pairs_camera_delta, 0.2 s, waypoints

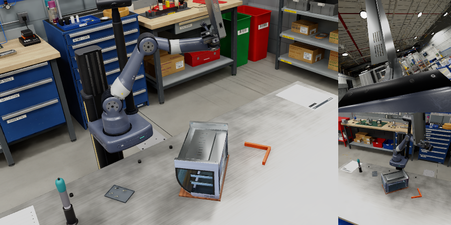R 200 -383 1597, -11 -11 -99, -95 31 7, 0. Base. Camera 1088, -9 -86 -50

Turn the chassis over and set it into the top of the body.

position x=-31 y=-10 z=-33 rotation rx=+1.0 ry=+3.7 rz=-6.4 grip=+1 | base forward=+0 left=+0 turn_left=+0.0
